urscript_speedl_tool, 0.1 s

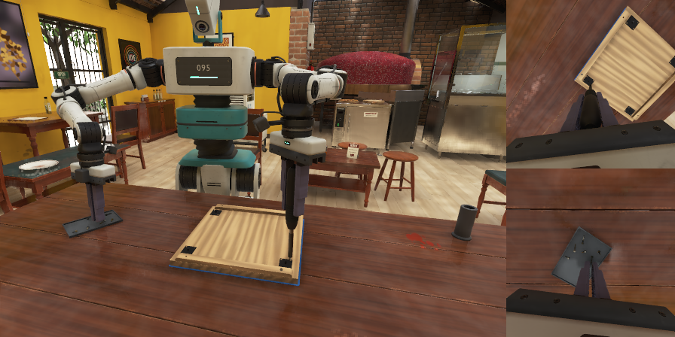R -475 410 764, -3 100 -6, 93 0 -38, 6. L 92 280 574, 0 100 0, -55 1 84, 30. Base. Camera 440, 0 31 95, 100 -1 0

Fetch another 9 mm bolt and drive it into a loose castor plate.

speedl(in_tool([0.007, 0.002, 0.033, 0.00, 0.00, 0.00]), a=5) # right
rq_move(239) # right
speedl(in_tool([0.000, 0.000, 0.000, 0.00, 0.00, 0.00]), a=5) # left
rq_move(253) # left
set_base([0.000, 0.000, 0.00])
